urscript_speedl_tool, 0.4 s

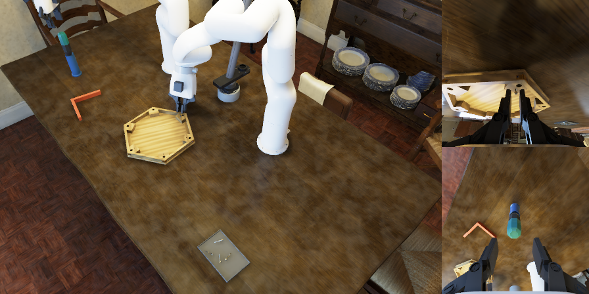R -700 799 1368, -1 100 0, 20 0 98, 56. L -162 1016 1065, -13 92 -36, 94 0 -33, 13. Camera 1084, 0 77 64, 100 0 0

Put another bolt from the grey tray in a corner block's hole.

speedl(in_tool([0.000, 0.000, 0.000, 0.00, 0.00, 0.00]), a=5) # right
rq_move(94) # right
speedl(in_tool([-0.152, 0.101, -0.015, -0.19, 0.37, -0.58]), a=5) # left
rq_move(208) # left
